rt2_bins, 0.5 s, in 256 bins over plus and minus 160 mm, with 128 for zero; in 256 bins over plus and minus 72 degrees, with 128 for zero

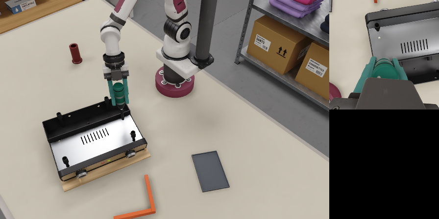R 319 57 167, 16 27 -95, 86 -50 0, 34. Camera 692 695 970, -44 -48 -76, -75 66 1

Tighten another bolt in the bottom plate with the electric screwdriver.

0 130 133 145 124 130 128 255
